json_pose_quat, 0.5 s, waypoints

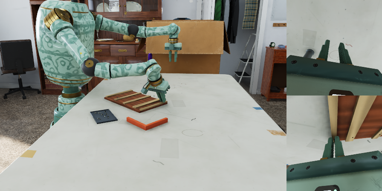R 611 -233 32, 24 42 -87, -87 50 0, 6. L 650 298 152, 0 0 -100, 97 -26 0, 26. Base. Camera 682 -1514 458, -13 94 -30, 99 13 -1
{"right": {"position": [0.611, -0.233, 0.032], "rotation": [0.218, -0.485, 0.838, 0.124], "gripper": 0.006}, "left": {"position": [0.650, 0.298, 0.152], "rotation": [0.001, 0.794, 0.609, 0.002], "gripper": 0.026}, "base": [0.000, 0.000, 0.000]}

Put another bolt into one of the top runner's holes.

{"right": {"position": [0.610, -0.233, 0.031], "gripper": 0.021}}
